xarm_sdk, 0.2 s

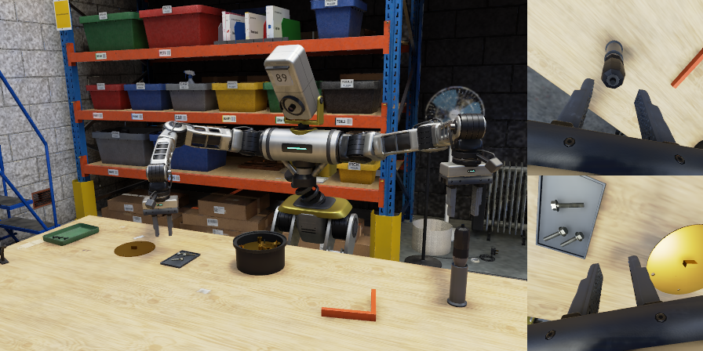R 483 -335 80, -6 -3 -100, 51 -86 -1, 32. L 460 573 249, 0 0 -100, 50 -86 0, 50. Base. Camera 1634 596 602, -88 -42 -23, -43 90 -3
right.set_servo_cartesian([482.9, -335.5, 79.8, -179.4, 3.9, 31.0])
right.set_gripper_position(248)
left.set_servo_cartesian([460.5, 573.2, 249.4, -180.0, 0.0, 30.3])
left.set_gripper_position(384)
base.move(0.0, 0.0, 0.0)

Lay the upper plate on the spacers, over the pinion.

right.set_servo_cartesian([486.8, -385.7, 71.8, -179.4, 2.3, 25.5])
left.set_servo_cartesian([460.4, 573.1, 249.5, -179.9, 0.0, 30.3])
